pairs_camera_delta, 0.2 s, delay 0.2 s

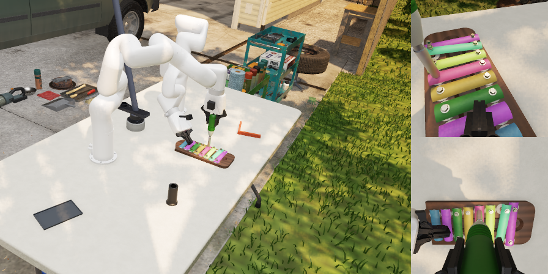R 35 -83 1840, -10 85 52, 90 31 -32, 36. L -86 14 1900, 50 84 -20, -71 27 -66, 0. Camera 1010, 12 -86 -49

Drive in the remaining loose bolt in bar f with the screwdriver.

R: position x=-1 y=+6 z=+2 rotation rx=+0.2 ry=+0.1 rz=-0.1 grip=-10 | L: position x=+0 y=+3 z=+5 rotation rx=+0.7 ry=-0.1 rz=+0.2 grip=+1
